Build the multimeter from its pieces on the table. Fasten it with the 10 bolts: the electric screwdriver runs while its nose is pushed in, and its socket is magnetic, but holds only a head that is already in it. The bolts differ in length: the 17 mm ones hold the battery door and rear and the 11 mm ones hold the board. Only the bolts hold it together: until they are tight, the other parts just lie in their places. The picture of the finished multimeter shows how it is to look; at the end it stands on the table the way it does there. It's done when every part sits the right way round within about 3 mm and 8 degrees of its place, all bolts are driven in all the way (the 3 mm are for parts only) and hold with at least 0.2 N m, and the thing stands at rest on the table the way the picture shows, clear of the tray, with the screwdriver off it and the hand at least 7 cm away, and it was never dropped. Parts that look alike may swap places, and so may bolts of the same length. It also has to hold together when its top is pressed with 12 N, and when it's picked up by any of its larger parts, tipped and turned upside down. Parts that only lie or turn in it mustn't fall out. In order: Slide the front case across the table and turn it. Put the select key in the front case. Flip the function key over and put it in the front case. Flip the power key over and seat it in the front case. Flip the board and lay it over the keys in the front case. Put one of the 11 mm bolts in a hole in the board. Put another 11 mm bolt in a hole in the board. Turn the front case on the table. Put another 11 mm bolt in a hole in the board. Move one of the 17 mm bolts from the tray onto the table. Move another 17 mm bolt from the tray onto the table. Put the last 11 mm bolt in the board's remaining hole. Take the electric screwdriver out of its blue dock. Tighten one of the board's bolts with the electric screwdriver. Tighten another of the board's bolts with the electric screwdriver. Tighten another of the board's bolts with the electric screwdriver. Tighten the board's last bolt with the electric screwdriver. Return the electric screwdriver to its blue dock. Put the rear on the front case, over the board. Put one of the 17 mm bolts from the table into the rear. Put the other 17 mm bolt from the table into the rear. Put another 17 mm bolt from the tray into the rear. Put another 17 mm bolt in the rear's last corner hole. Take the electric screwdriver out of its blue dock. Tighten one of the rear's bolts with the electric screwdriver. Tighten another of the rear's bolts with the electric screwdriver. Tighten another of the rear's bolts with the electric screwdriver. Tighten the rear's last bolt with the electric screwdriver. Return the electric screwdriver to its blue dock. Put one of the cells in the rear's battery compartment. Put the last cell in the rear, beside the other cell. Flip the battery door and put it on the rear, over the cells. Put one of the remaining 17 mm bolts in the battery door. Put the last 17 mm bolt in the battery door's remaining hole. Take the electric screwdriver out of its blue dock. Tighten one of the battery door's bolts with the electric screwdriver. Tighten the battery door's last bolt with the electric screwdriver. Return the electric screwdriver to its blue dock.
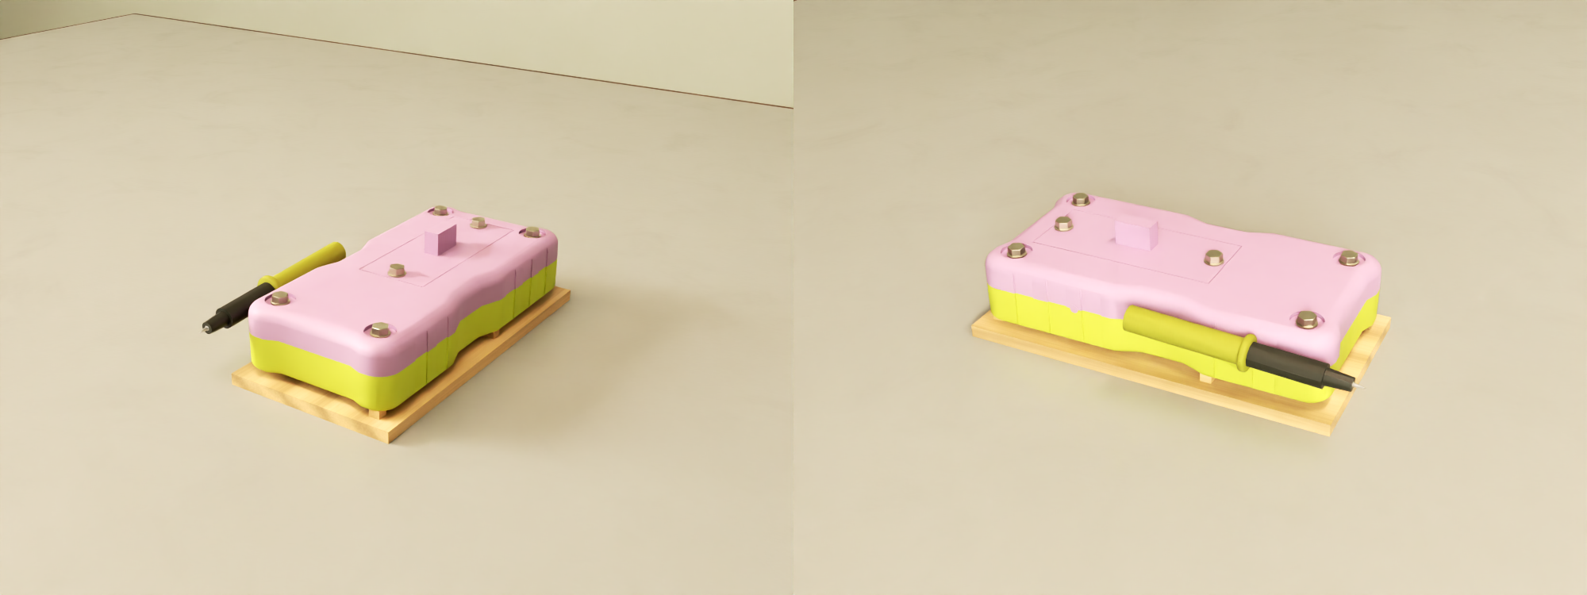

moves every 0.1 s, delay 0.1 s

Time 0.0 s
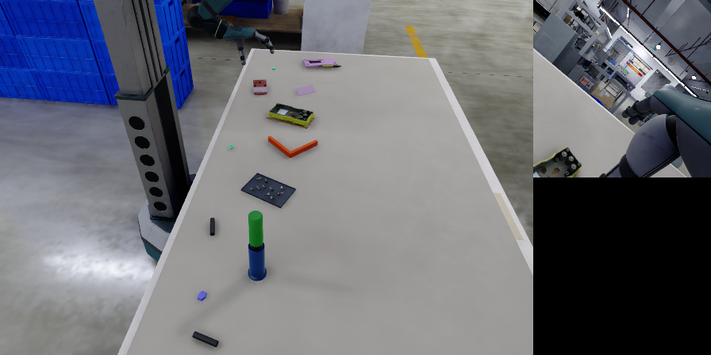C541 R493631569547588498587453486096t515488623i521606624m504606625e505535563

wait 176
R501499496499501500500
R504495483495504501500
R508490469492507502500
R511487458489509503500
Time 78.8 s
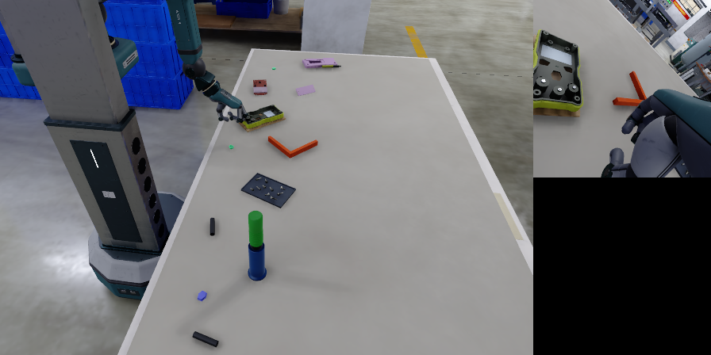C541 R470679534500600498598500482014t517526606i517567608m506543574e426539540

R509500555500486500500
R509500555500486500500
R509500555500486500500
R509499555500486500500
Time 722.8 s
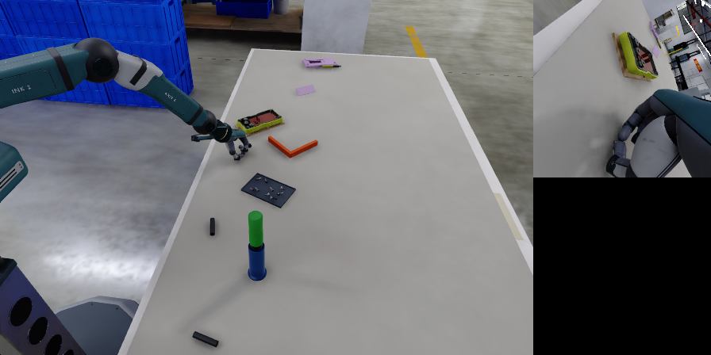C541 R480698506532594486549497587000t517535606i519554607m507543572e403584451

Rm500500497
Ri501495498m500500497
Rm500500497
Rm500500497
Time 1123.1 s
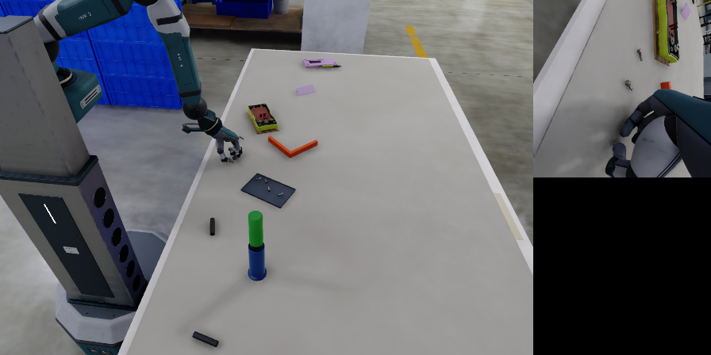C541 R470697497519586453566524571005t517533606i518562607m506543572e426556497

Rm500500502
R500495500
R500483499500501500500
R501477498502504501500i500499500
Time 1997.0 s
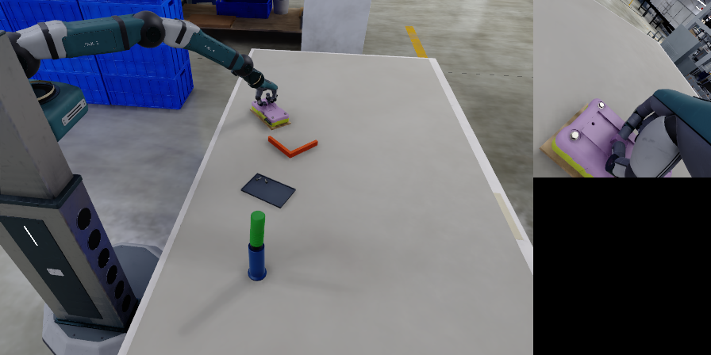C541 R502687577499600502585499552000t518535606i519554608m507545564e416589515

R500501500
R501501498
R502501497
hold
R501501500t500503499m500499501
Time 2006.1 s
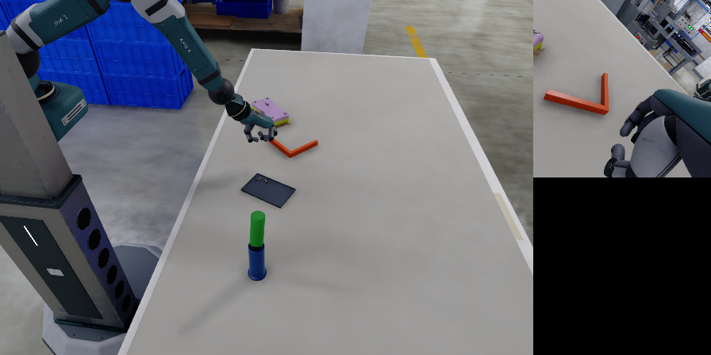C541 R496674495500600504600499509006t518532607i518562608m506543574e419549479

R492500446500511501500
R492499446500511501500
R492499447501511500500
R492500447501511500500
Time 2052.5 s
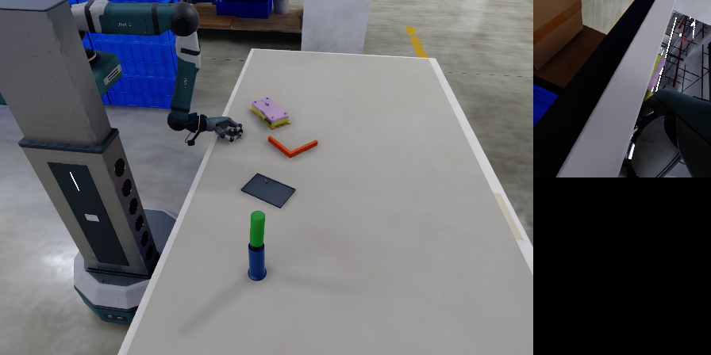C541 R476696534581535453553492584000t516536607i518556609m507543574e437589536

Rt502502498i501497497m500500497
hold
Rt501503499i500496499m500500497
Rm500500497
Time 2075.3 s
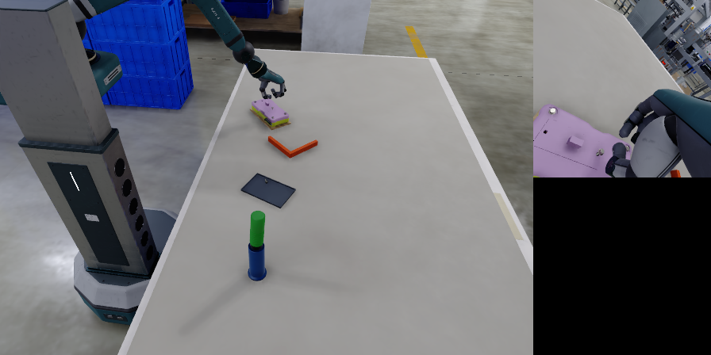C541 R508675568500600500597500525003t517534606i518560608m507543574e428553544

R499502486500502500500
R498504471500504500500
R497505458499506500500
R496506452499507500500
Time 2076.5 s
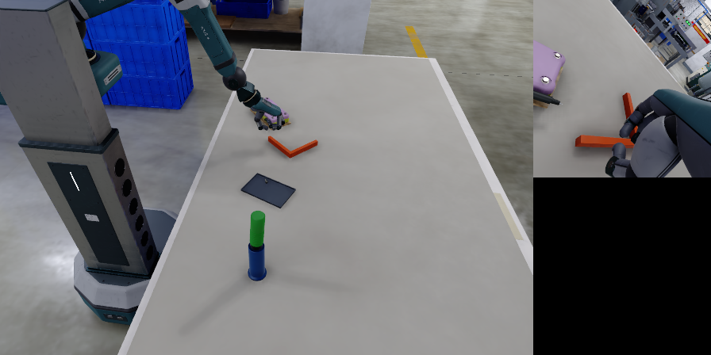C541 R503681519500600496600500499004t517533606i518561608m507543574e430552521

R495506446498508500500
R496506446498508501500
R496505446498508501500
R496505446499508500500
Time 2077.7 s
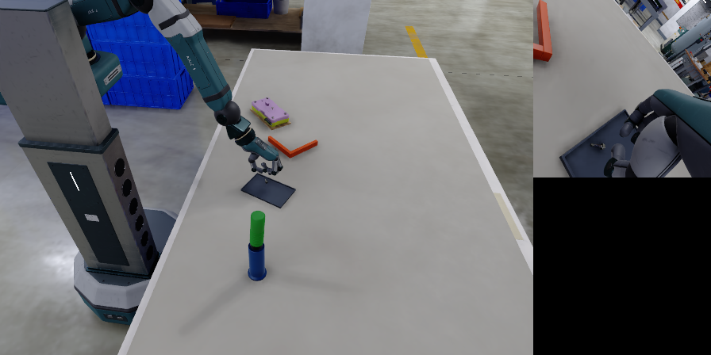C541 R499687469498600492596500473006t518532606i518561608m507543574e427560495

hold
R500500499500500500500
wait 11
R500501501499499500500
R500509502496495499500
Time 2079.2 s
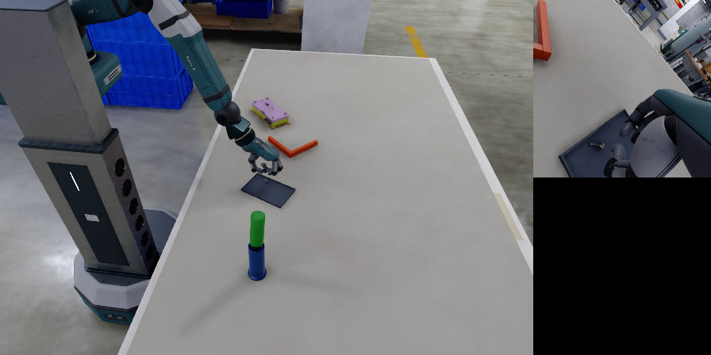C541 R499687468498600492596500473006t518532606i518561608m507543574e427560495

R500518504494492499500
R501522504494493499500
R501520503496495499500
R500512502498497499500
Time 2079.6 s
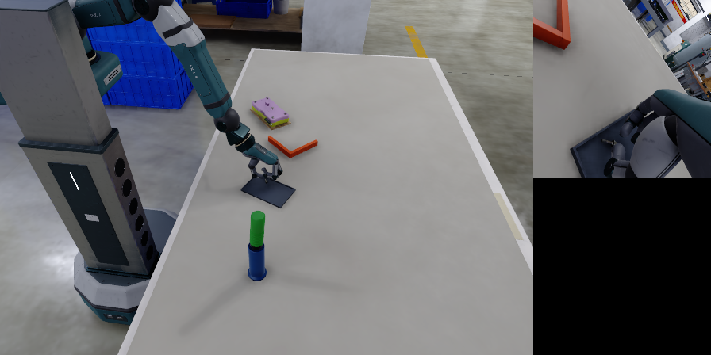C541 R499694469500599484598497482006t518532606i518562608m507543574e429565495

R500505501
hold
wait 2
R500499501
hold
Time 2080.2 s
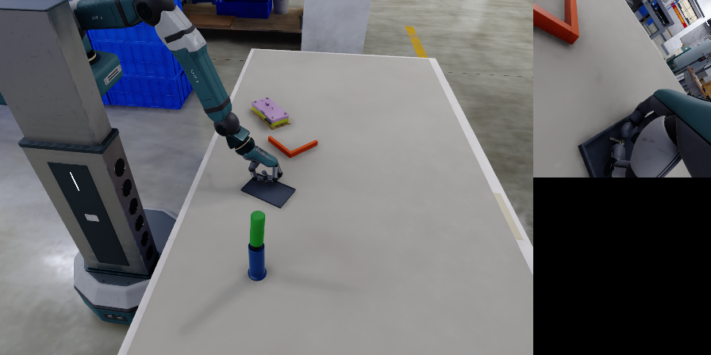C541 R499696469501599483599497484006t518532606i518562608m507543574e430568495

R501500501
hold
hold
hold
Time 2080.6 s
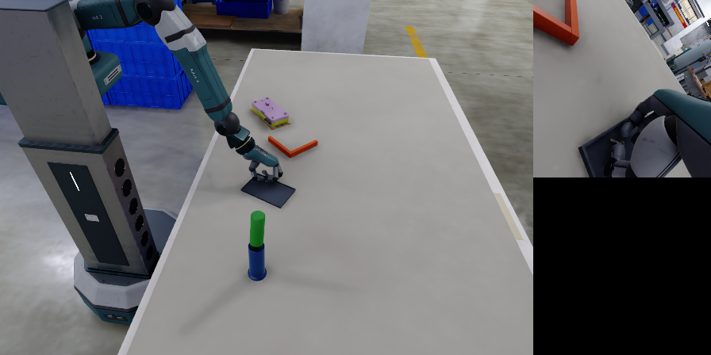C541 R499696470501599483599497484006t518532606i518562608m507543574e430568495

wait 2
R500502500
R499504500
R499504500
R500501500
Ri500501500
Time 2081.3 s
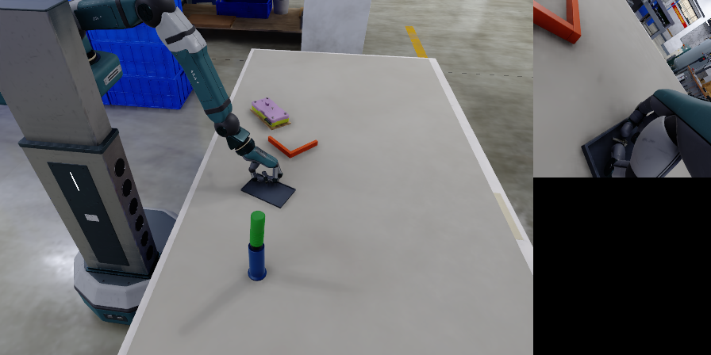C541 R499697470501599483599497484006t518532606i518561608m507543574e430569495

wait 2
Ri499501500
Rt500505500i500496500
hold
Ri501495500
Ri501495500
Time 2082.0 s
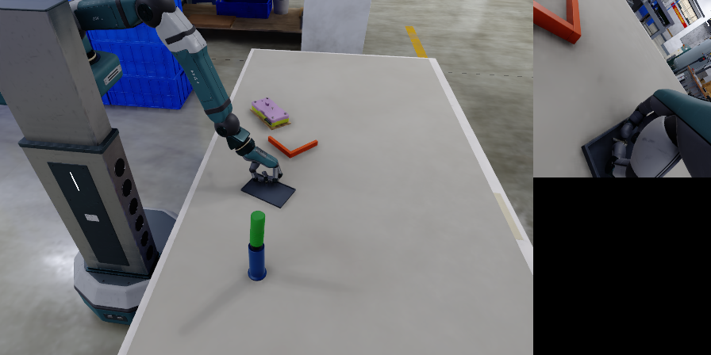C541 R499697470501599483599497484003t518534606i518560608m507543574e430569495

Rt500501500i501495500
Rt500499500i500495500
Rt500498500i499500500
Rt500501499i500498499m500500499
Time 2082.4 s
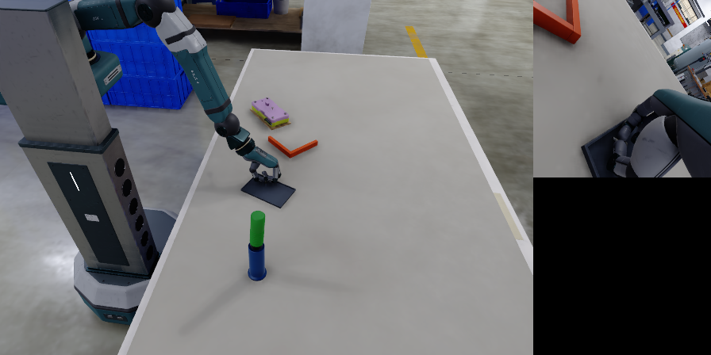C541 R499697470501599483599497484000t518537606i519553608m507543574e430569495

Rt501505498i501496498m500500497
Rt501506497i501495497
Ri501496498m500500497
Ri501495498m500500497
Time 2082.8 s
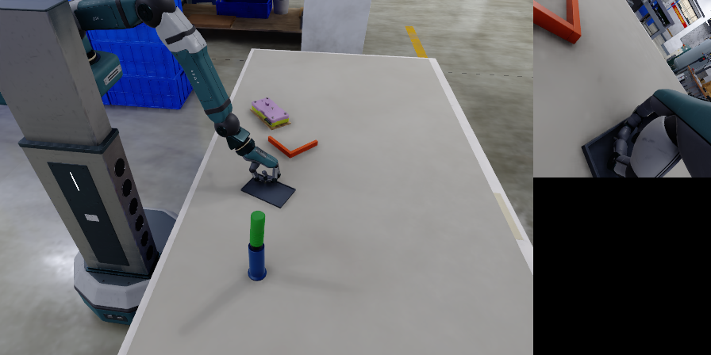C541 R499697470501599483599497484000t518538605i519552607m507543572e430569495

Rt500504499m500500497
Rm500500497
Rm500500497
Rm500500497
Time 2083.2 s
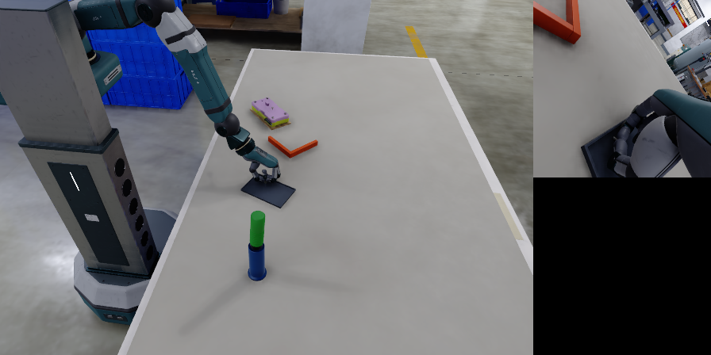C541 R499697470501599483599497484000t518538605i520552608m507543568e430569495

Ri500496497m500500497
Rt500502499i500498498m500501498
Rm500501500
Rm500501502
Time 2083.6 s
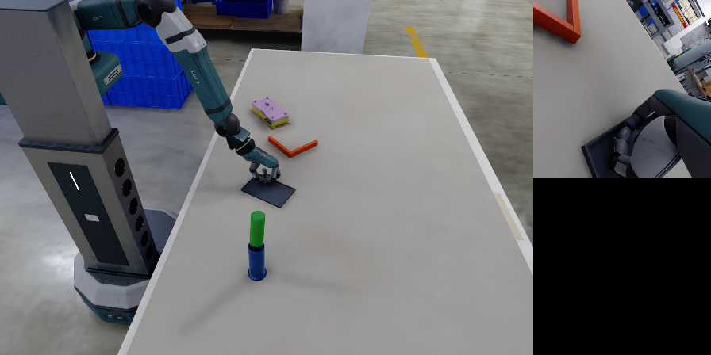C541 R499697470501599483599497484000t518538605i519552608m507543565e430569495

hold
Ri501496498
R500497500t501503499i501495497
R500493500t501504499m500500499
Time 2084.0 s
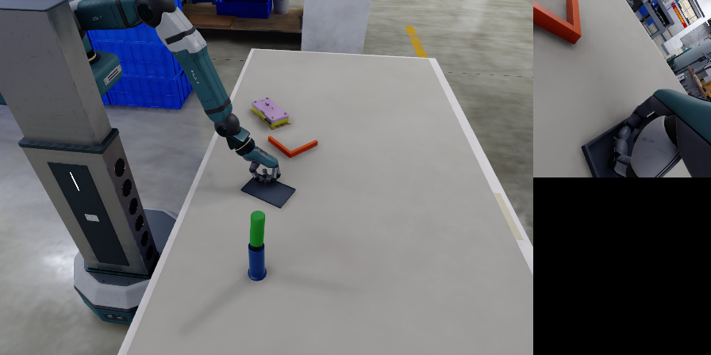C541 R499697470501599483599497484000t518538605i519552607m507545566e430569495

R500488500t501505498i501495497m500500498
R500486500t500505498m500500497
R500489500
Ri500494497
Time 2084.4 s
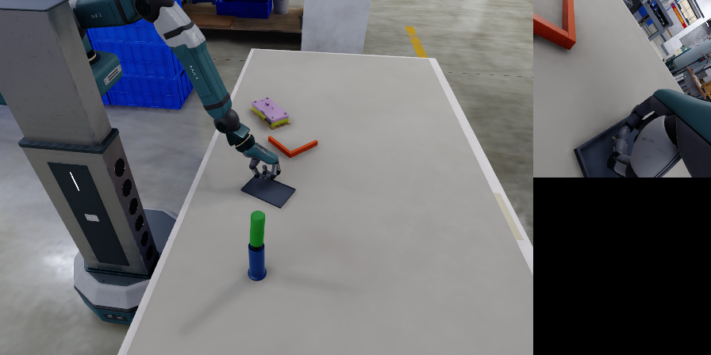C541 R499693470501599483599496484000t518538606i520552608m507545564e429565495

hold
hold
hold
hold
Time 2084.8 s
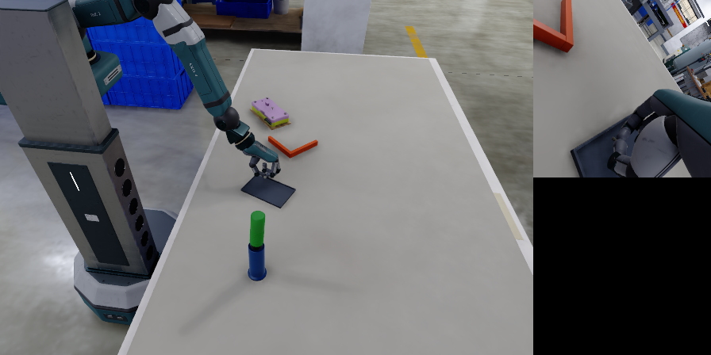C541 R499692470501599483599497484000t518538606i519551608m507544563e429564495

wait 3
R499498500i501495496
R499489502502501501500t500504498i501496497
R498479504504503501500t500503499
R497482508508507503500
R495492512511511505500t500502499i500497498m500500501
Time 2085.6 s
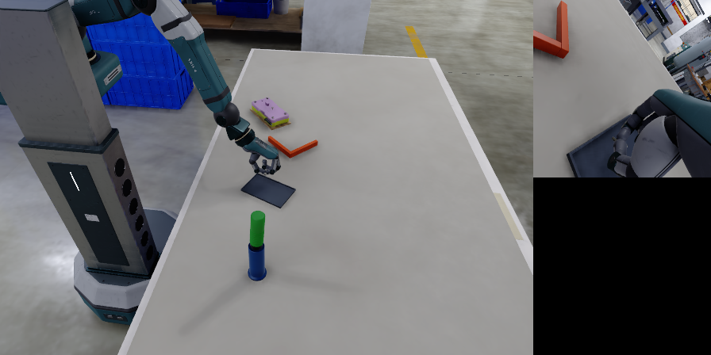C541 R499688471500599486598498482000t518538606i519552608m507544563e428560496

R494499515513513507500
R494500515513513508500m500500502
R494500515512514508500i501497498
R494500516512514508500m500500502
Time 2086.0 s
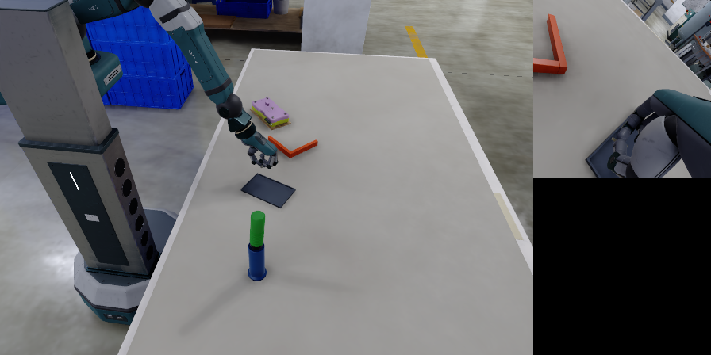C541 R497686476492600501594508468000t518538606i519552608m507544564e427557498

R494500517511514508500
R494500516510514508500
R494500516510515508500
R493501516509515509500m500500501
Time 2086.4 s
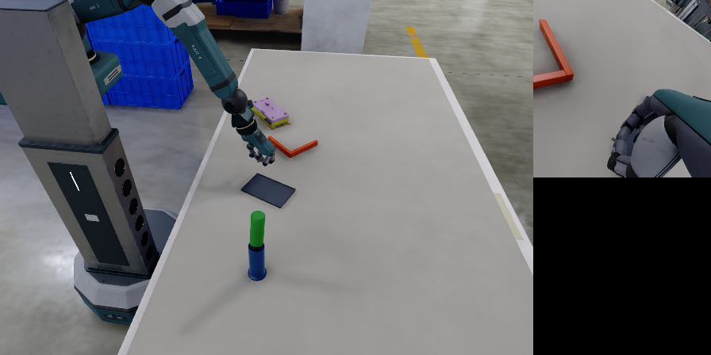C541 R494686484482596522583527451000t518538606i520552608m507544566e428557500

R493501517508515510500
R493500517508515510500
R493500516507516510500
R493501516506516510500
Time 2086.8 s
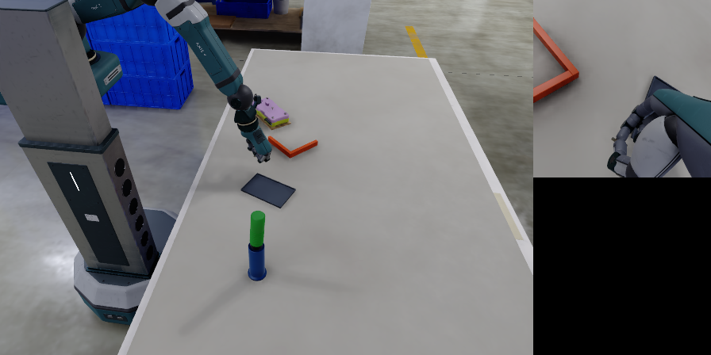C541 R491686492477589539566544439000t518538606i520552608m507544567e429557502

R493502517505516510500
R493502518504516511500
R493501518504516511500
R492500518503515511500
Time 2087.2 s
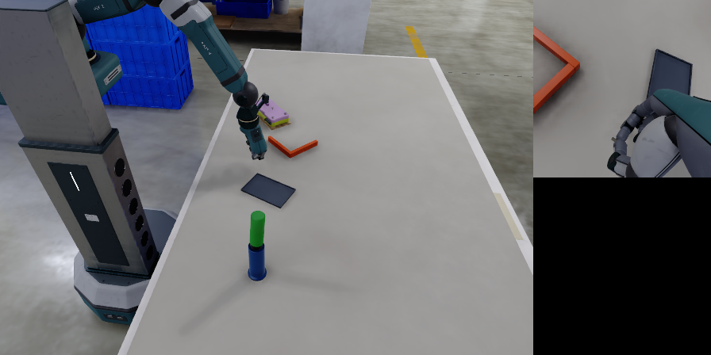C541 R488686498475583550546556431000t518538606i520552608m507544567e430559505

R492500518502515512500
R492500518501515512500
R492500518500515512500
R493500518499515512500
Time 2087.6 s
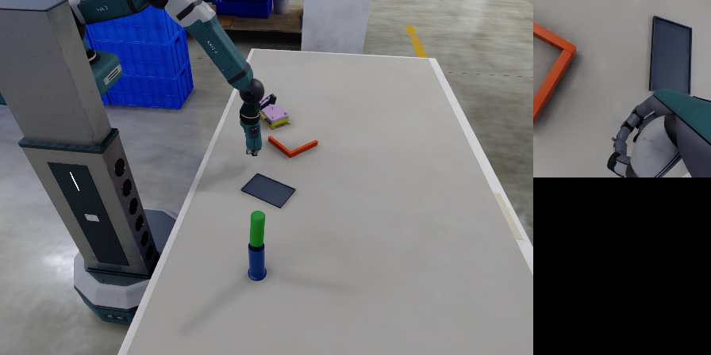C541 R484686507474576559516564425000t518538606i520552608m507544567e432561509

R492500519498515513500
R492500519497515513500
R492500519496515513500
R492500519495514513500
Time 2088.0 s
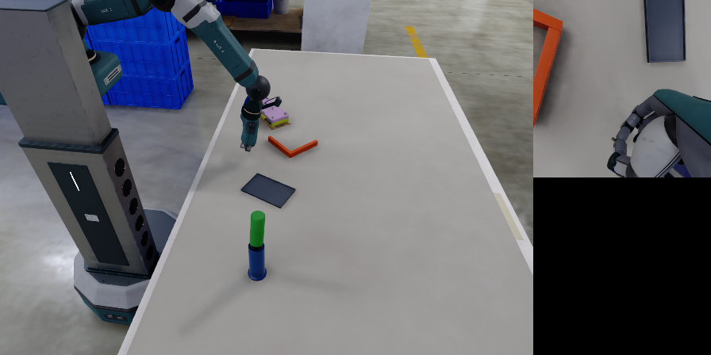C541 R481686514474573563491563423000t518538606i520552608m507544567e434565513

R492500519494513513500
R493500519493513513500
R492500519492512513500
R492500519491512512500
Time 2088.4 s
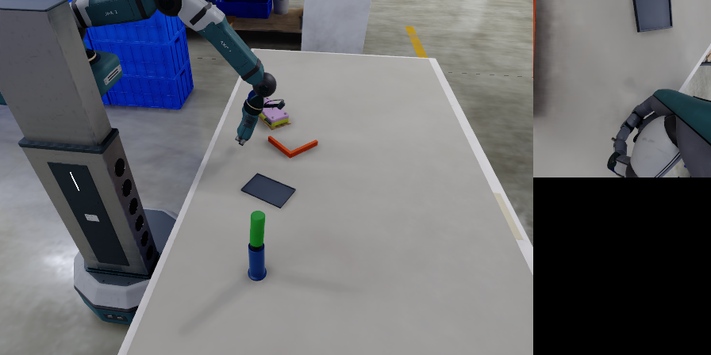C541 R478686524474574562461551423000t518538606i520552608m507544567e436570519

R492500520490511512500t501501500
R493500519490510512500
R494509515492507510500
R496517509494505506500t500502499
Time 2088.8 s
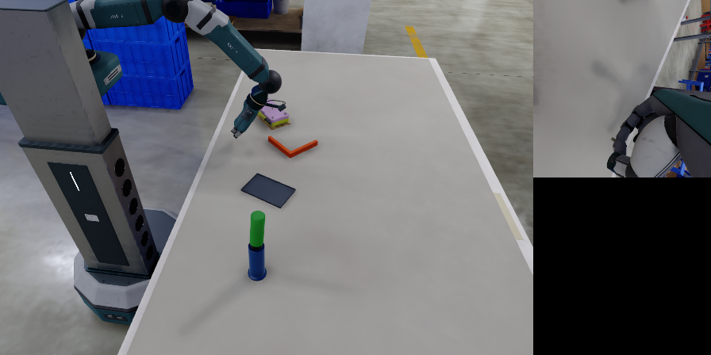C541 R475686532470577556442532425000t518538607i520551608m507544567e437576525

R498515503i500498498
hold
hold
hold
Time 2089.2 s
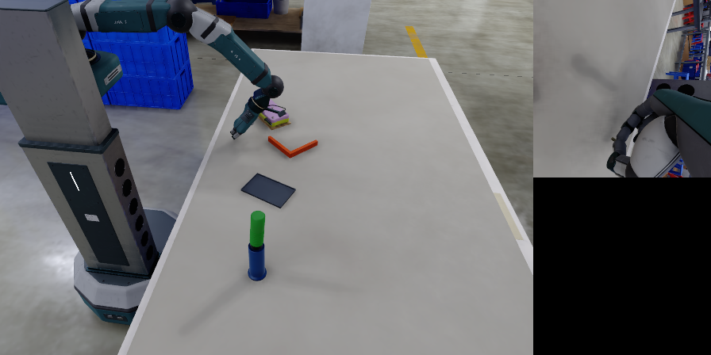C541 R474691534468579553437524426000t518538606i519552608m507544567e438583527

hold
R500502500
R500505500
R500508500
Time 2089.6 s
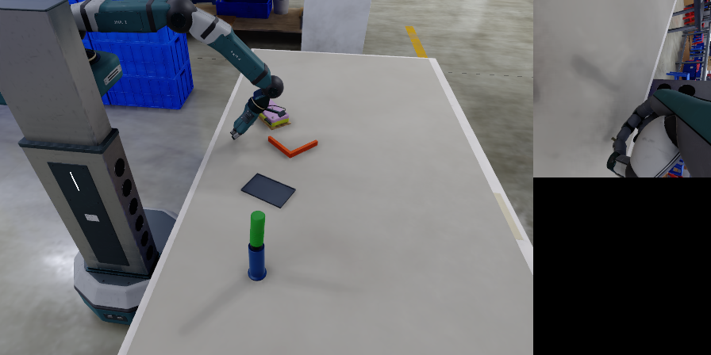C541 R474692534468578553437525426000t518538606i519552607m507544567e438583527

R500509500
R500508500
hold
hold
